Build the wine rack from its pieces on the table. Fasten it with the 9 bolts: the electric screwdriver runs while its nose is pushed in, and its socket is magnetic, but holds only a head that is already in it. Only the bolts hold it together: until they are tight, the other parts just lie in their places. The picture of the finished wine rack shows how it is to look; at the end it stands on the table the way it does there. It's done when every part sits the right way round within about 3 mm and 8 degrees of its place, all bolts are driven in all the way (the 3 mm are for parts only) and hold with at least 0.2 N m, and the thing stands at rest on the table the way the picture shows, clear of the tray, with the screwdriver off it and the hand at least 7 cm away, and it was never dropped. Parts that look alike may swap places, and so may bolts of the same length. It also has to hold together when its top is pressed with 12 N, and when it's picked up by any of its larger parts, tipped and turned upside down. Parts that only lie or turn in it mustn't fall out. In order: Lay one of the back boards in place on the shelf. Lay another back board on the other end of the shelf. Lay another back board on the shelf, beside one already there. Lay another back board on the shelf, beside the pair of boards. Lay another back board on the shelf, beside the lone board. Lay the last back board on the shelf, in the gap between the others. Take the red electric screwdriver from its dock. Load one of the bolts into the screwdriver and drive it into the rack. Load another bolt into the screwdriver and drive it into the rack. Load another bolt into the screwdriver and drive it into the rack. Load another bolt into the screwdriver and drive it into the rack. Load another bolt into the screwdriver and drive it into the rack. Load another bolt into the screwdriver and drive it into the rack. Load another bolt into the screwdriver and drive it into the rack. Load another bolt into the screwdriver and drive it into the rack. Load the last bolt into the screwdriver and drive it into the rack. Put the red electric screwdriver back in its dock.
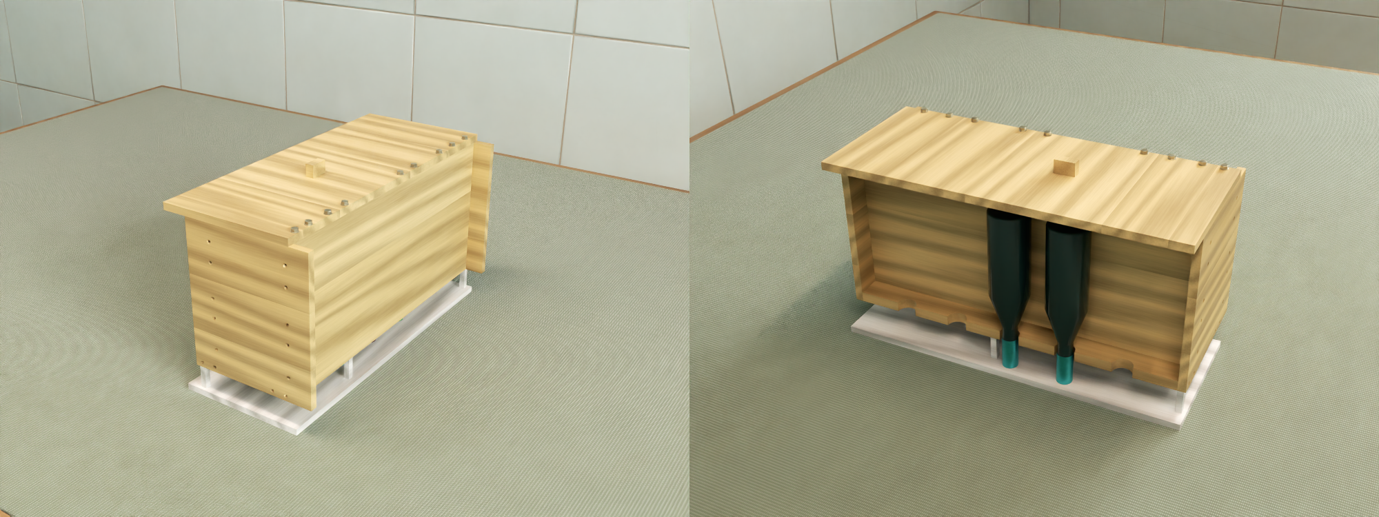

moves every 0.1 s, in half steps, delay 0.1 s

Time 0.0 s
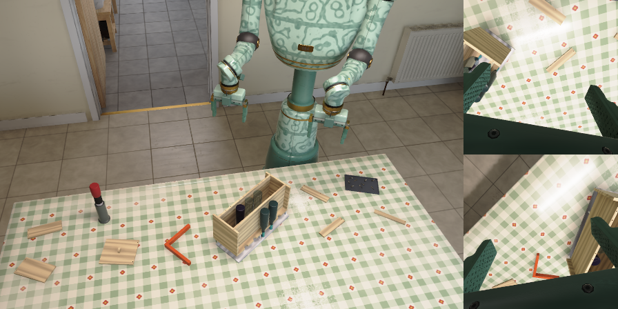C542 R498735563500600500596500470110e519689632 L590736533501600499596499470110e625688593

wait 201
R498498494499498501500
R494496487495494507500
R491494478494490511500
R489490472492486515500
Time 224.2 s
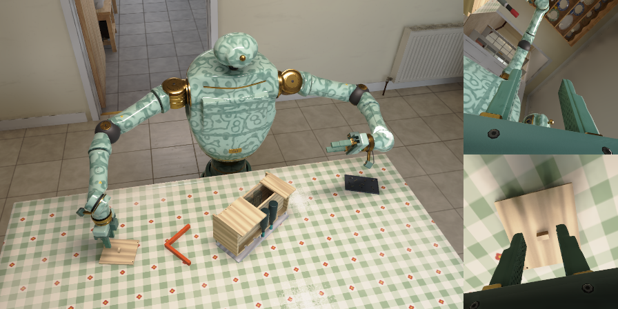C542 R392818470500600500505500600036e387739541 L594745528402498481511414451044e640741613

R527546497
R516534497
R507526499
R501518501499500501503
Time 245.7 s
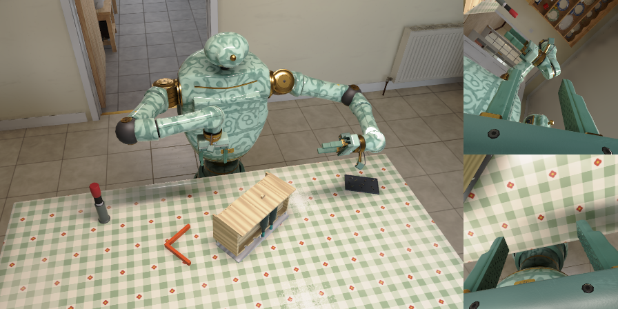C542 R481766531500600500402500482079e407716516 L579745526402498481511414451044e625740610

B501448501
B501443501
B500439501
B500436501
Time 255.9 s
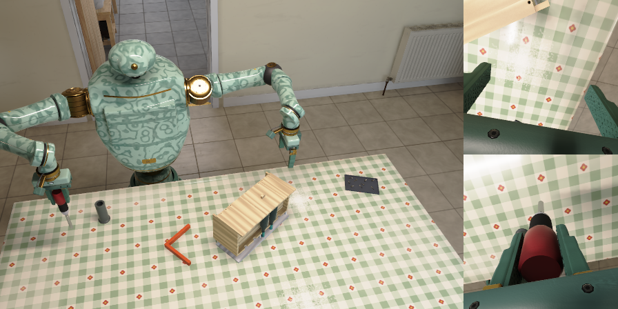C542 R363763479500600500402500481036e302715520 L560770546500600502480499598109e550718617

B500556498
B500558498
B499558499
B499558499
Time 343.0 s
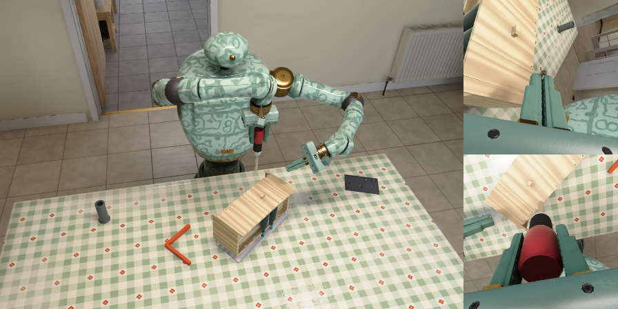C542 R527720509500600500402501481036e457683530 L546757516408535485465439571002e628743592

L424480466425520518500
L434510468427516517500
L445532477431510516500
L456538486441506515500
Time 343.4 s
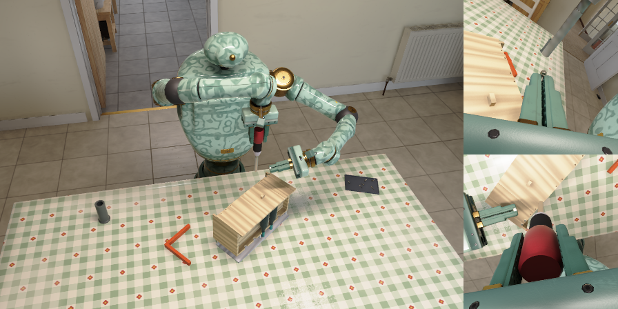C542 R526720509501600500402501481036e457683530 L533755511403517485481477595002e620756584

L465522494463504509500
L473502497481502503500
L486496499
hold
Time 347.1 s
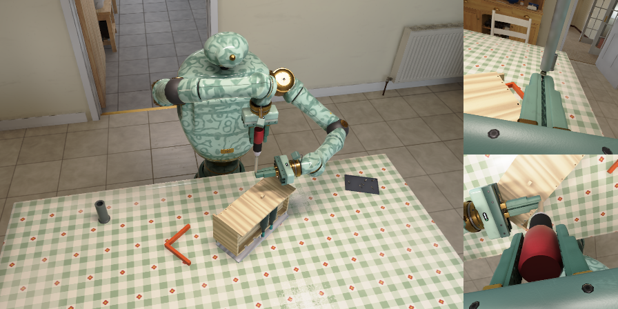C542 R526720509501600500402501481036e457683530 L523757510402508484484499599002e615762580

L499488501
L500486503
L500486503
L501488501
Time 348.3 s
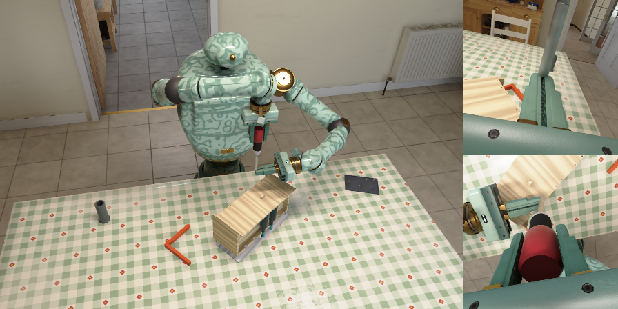C542 R526719509501600500402501481036e457683530 L523754510402508484484499599002e616760579

hold
L499498501
L499506501
L499508501500500503514
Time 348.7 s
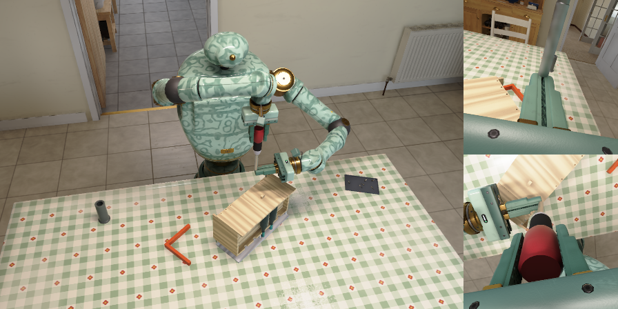C542 R526719509501600500402501481036e457683530 L523755510402508484484499599004e616761580

L499504501499500501511
hold
L501502501
hold
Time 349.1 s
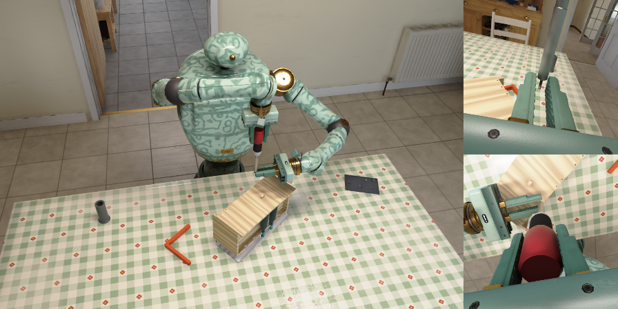C542 R526720509501600500402501481036e457683530 L523755510402507484484500599013e615761580

hold
L507502502
L521504506
R502502509 L531504508
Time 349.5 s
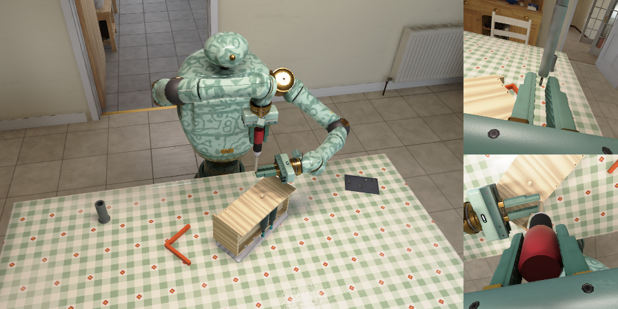C542 R526720509501600500402501481036e457683530 L525756510402507484484500599013e616761581

R509512519 L532504506
R515528532 L537510505504500496505
R520544547 L548520506513498491500
R523554557 L565530504521498484500
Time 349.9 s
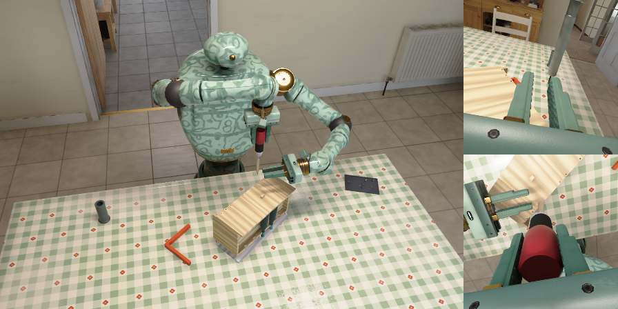C542 R530726515501600500402501481036e458687528 L534758511402511484483496599018e619759585

R525554558 L584540501527496476500
R522550550 L595544502530494474500
R514544533 L602546503530494474500
R506538519 L602544506530492474504
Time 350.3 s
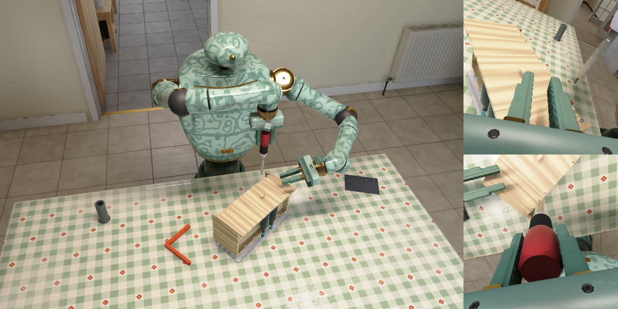C542 R535739526501600500402501481036e460693525 L556769510407534485476477594018e625750589

R501528507500500500500 L598542512531490472500
R500516503 L595540517529490472503
R500506503 L595538523527488471500
L596540530527486471500
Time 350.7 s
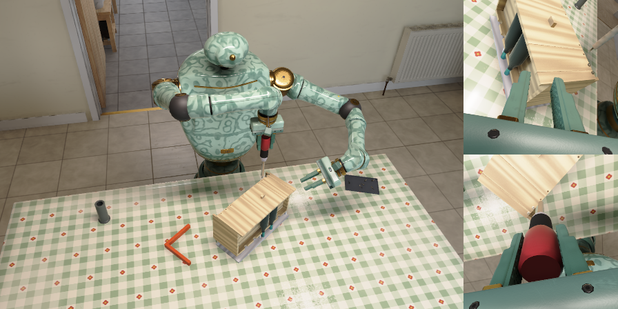C542 R535742526501600500402501481036e460696524 L577778513418556486462464585025e628744594

L594542540527486471500
L594542545526484472504
L592544550526482472500
L587546554525482470503
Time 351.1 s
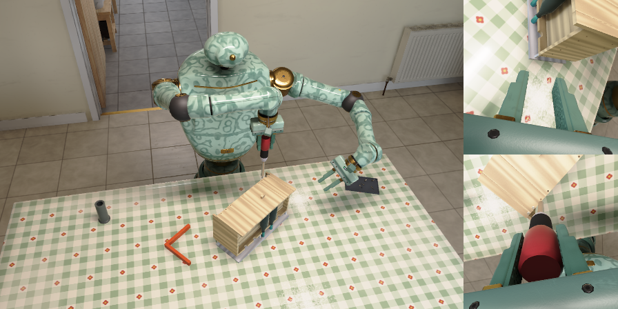C542 R535742526501600500402501481036e460696524 L594786521431571489446459574029e630739601

L581544562523482472500
L574542571522480470500
L569542578519478470500
L564540585519478470505
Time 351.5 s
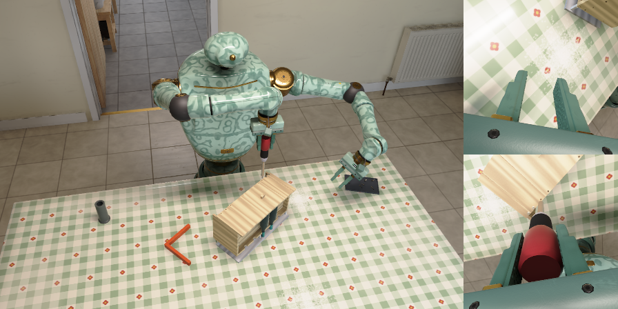C542 R535742526501600500402501481036e460696524 L611796535449586492427463558032e632733612

L558534587519478470500
L556528587517478471500
L554526586515476471500
L554528586513476470505
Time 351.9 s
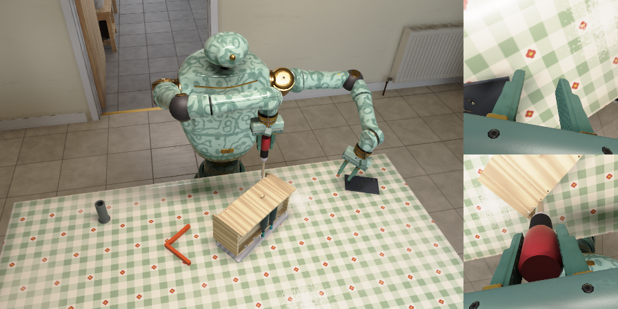C542 R535742526501600500402501481036e460696524 L624804553470595496412474539037e632725625

L554532583513476470500e490472546
L549540574510476469500
L541552555507478472500
L526554536506482479500
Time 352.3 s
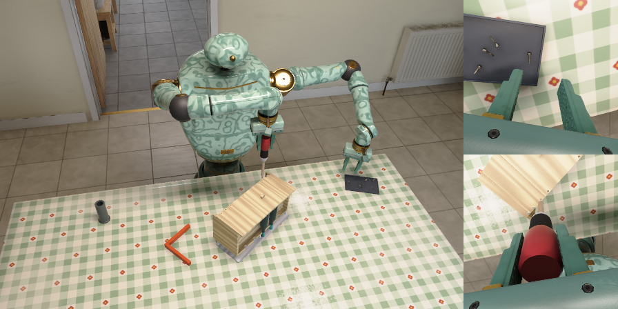C542 R535742526501600500402501481036e460696524 L636815569494600500402494520042e630721632

L509544516505490488500
L501528504502496493505
L499512501500498497500
L497502500500500500497
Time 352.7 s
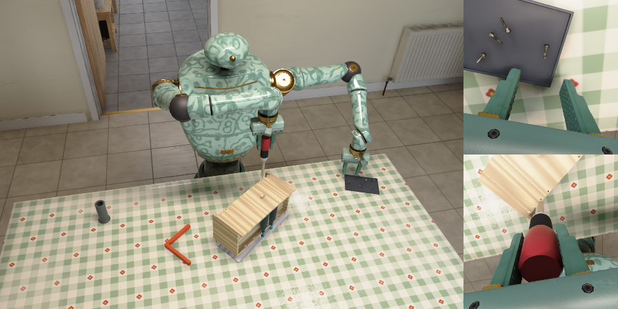C542 R535742526501600500402501481036e460696524 L637821570498600501401498516047e631723630

L499498501500500500500
hold
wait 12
R499502499
R499506499
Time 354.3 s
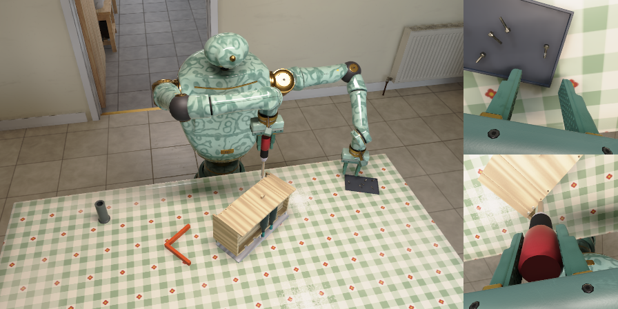C542 R535743526501600500402500481036e460696524 L637820570498600501401498516044e631723630

R499508496
R499506496
R499504499
R499502501
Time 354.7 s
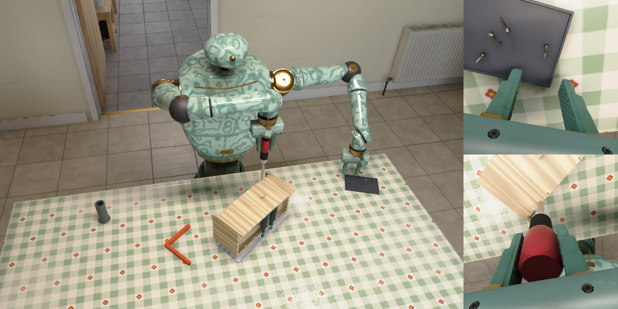C542 R535744525501600500402501481036e460697523 L637821570498600501401498516044e631723630

hold
hold
R500500503
R500502503
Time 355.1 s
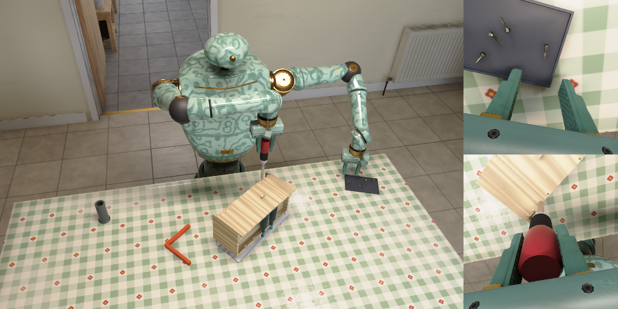C542 R535745525501600500402500481036e460697523 L637820570498600501401498516044e631723630

R500504503
R500498500500500500500
R499496501
hold
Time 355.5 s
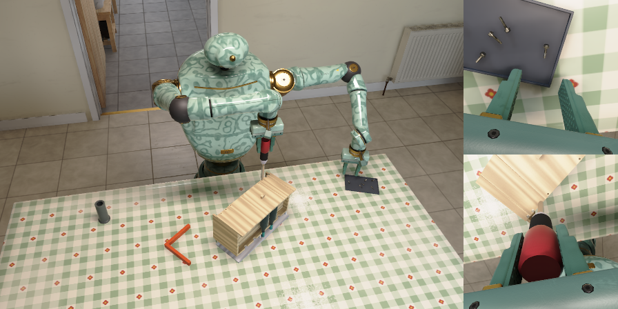C542 R535745525500600500402500481036e460697524 L637821570498600501401498516044e631723630

R500498503
hold
hold
hold
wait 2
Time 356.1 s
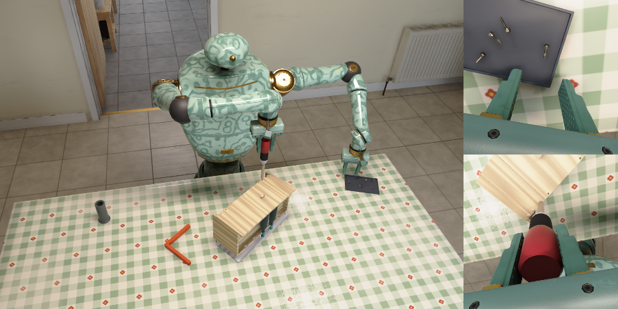C542 R535745526500600500402500481036e460697524 L637820570498600501401498516044e631723630

R499498499
R500498497
hold
hold
R500498500
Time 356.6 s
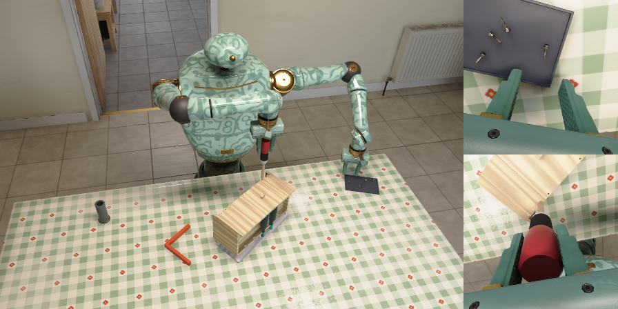C542 R535745525500600500402500481036e461698524 L637820570498600501401498516044e631723630

hold
R500498503
R498500504
R499502501
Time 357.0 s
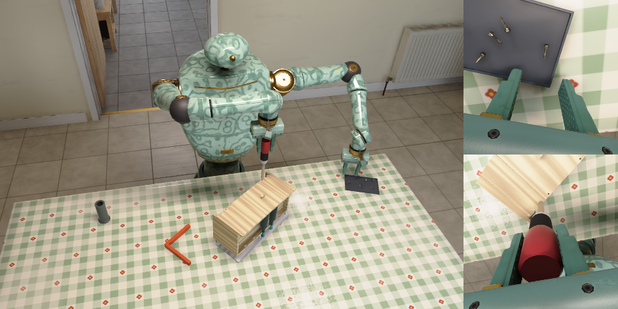C542 R535745526500600500402500481036e461698524 L637821570498600501401498516044e631723630

R500504500
R500504500
R500502500
R499502501
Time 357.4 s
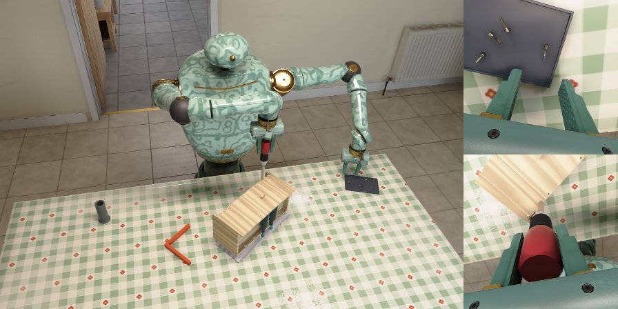C542 R535746526500600500402500481036e461698523 L637821570498600501401498516044e631723630

hold
R500498500
hold
hold
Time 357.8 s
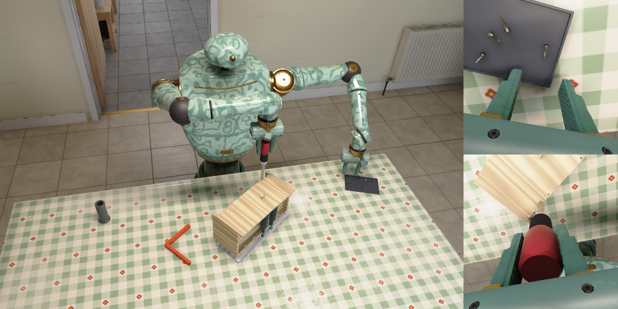C542 R535747526500600500402500481036e461699523 L637820570498600501401498516044e631723630

hold
hold
R497498503
R498500504
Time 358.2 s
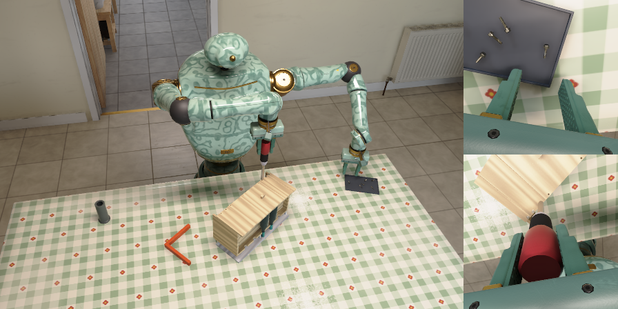C542 R535747526500600500402500481036e460699523 L637821570498600501401498516044e631723630

R498500504
R498500504
hold
hold
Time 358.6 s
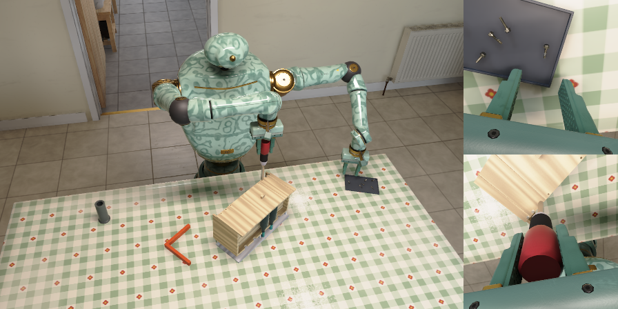C542 R535747526501600499402500481036e460699523 L637820570498600501401498516044e631723630

R500500500
hold
R500500500
R500500500
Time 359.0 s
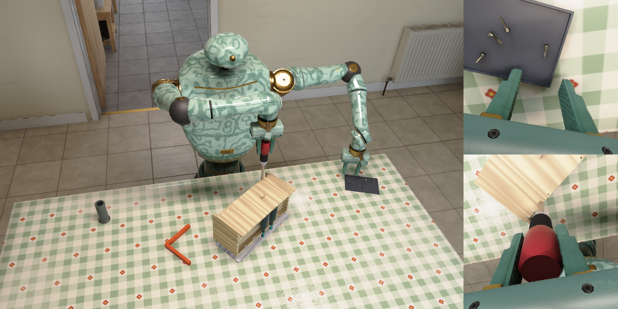C542 R535747526500600499402500481036e460699523 L637820570498600501401498516044e631723630

hold
hold
Re498488504
hold
R500504500
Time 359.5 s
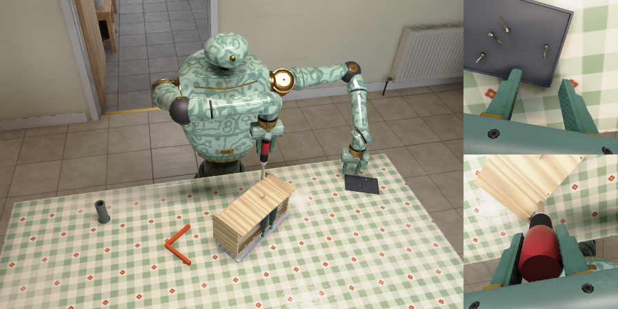C542 R535747526500600500402500481036e460697524 L636820570498600501401498516044e631722630

R499506499
hold
hold
hold
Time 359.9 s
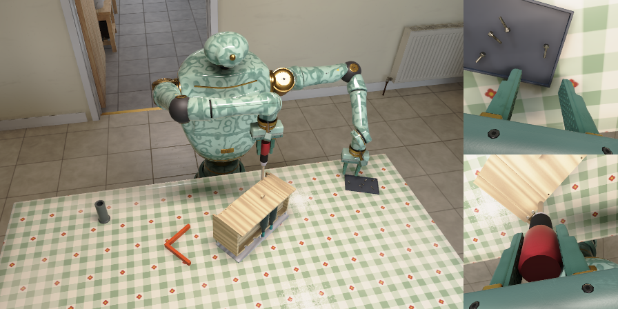C542 R535747526501600500402501481036e460697523 L636821570498600501401498516044e631722630

hold
R500504500
R500506500
hold
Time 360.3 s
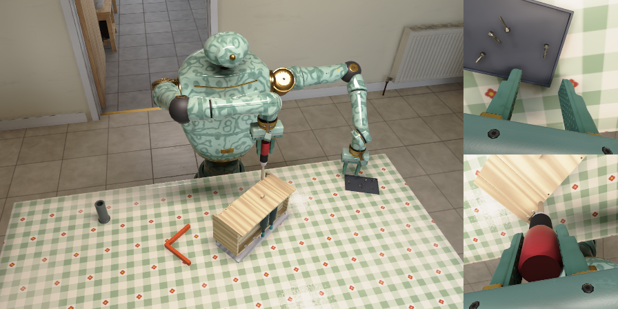C542 R535747526500600500402500481036e460697523 L636820570498600501401498516044e631722630

R500506500
R500508500
hold
hold
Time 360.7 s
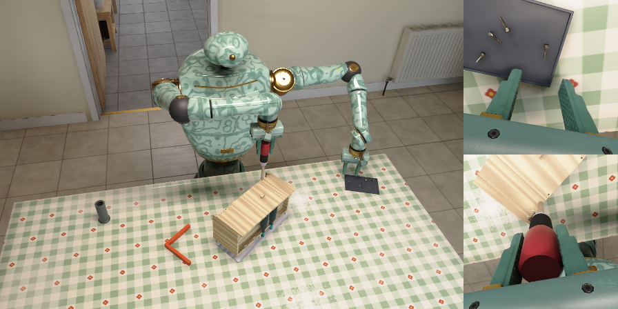C542 R535748526500600500402500481036e460698523 L636820570498600501401498516044e631722630

hold
R499508499
hold
hold
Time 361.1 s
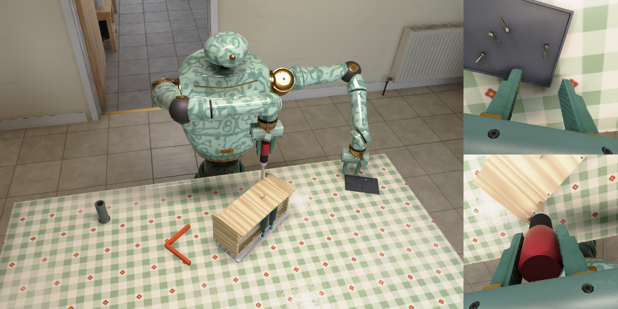C542 R535748526501600500402501481036e460698523 L636820570498600501401498516044e631722630

R500506500
hold
R500508500
hold
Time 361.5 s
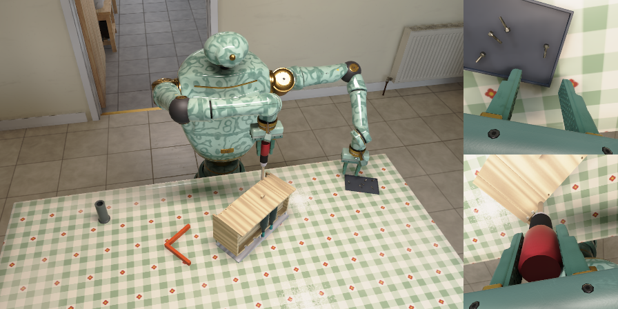C542 R535748526500600500402500481036e460698523 L636820570498600501401498516044e631722630

hold
hold
hold
R500508500
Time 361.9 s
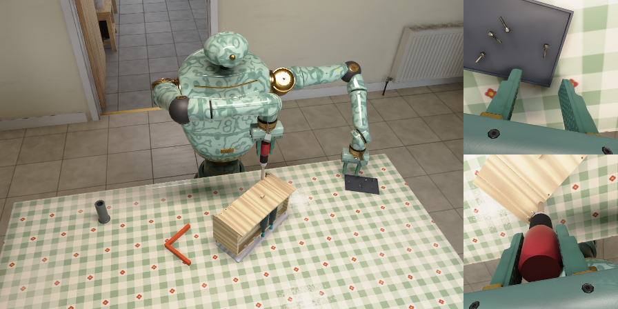C542 R535748526500600500402500481036e460698523 L636820570498600501401498516044e631722630

hold
hold
hold
hold
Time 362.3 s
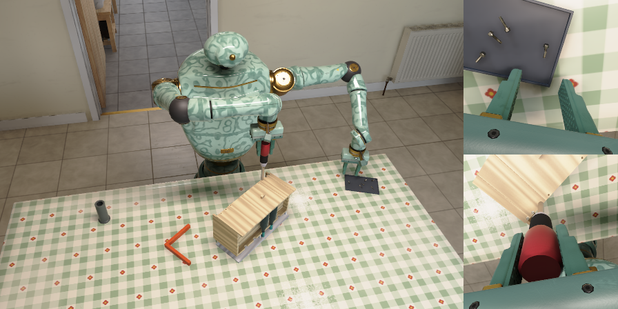C542 R535748526500600500402500481036e460698523 L636820570498600501401498516044e631722630

R499508499
hold
hold
hold
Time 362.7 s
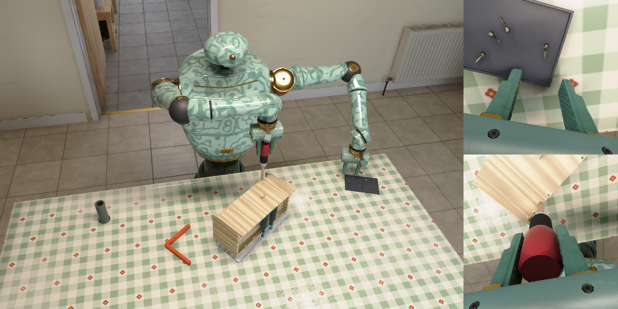C542 R535748526501600500402501481036e460698523 L636820570498600501401498516044e631722630

hold
R500508500
hold
hold
